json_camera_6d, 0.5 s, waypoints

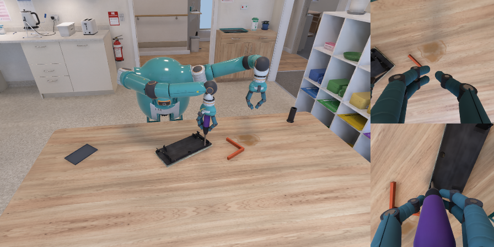R 117 22 1204, -2 84 54, -80 -34 49, 24, tips 0 -21 144, 12 21 145, -12 20 145. L 382 -98 1211, 1 84 55, 99 7 -11, 10, tips 0 14 146, 12 -12 146, -12 -13 147. Base. Camera 1586, 0 -84 -55
{"right": {"position": [0.117, 0.022, 1.204], "rotation": [-0.593, 0.424, -0.685, -0.805, -0.335, 0.490], "gripper": 0.024, "thumb": [0.000, -0.021, 0.144], "index": [0.012, 0.021, 0.145], "middle": [-0.012, 0.020, 0.145]}, "left": {"position": [0.382, -0.098, 1.211], "rotation": [0.131, -0.542, 0.830, 0.991, 0.067, -0.113], "gripper": 0.010, "thumb": [0.000, 0.014, 0.146], "index": [0.012, -0.012, 0.146], "middle": [-0.012, -0.013, 0.147]}, "base": [0.000, 0.000, 0.000]}

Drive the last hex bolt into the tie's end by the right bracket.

{"right": {"position": [0.118, 0.026, 1.205], "rotation": [-0.594, 0.428, -0.681, -0.804, -0.335, 0.491], "gripper": 0.010, "thumb": [0.000, 0.008, 0.130], "index": [0.012, -0.002, 0.136], "middle": [-0.012, -0.002, 0.137]}, "left": {"position": [0.382, -0.095, 1.212], "rotation": [0.132, -0.545, 0.828, 0.991, 0.068, -0.113], "gripper": 0.009, "thumb": [0.000, 0.014, 0.145], "index": [0.012, -0.013, 0.146], "middle": [-0.012, -0.012, 0.147]}, "base": [0.000, 0.000, 0.000]}
